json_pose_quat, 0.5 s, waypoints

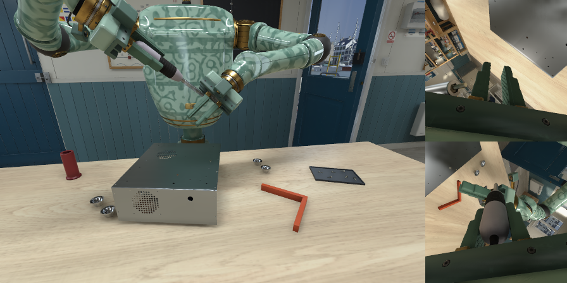R 491 -86 383, -41 70 -59, -76 10 64, 31. L 485 -8 244, 36 -74 -57, 34 67 -65, 18. Base. Camera 981 -32 364, -93 13 -35, 14 99 -1
{"right": {"position": [0.491, -0.086, 0.383], "rotation": [0.027, -0.496, 0.741, 0.453], "gripper": 0.031}, "left": {"position": [0.485, -0.008, 0.244], "rotation": [0.242, 0.087, 0.883, -0.394], "gripper": 0.018}, "base": [0.000, 0.000, 0.000]}

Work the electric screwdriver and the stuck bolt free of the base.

{"right": {"position": [0.491, -0.086, 0.384], "rotation": [0.026, -0.496, 0.740, 0.454], "gripper": 0.000}}
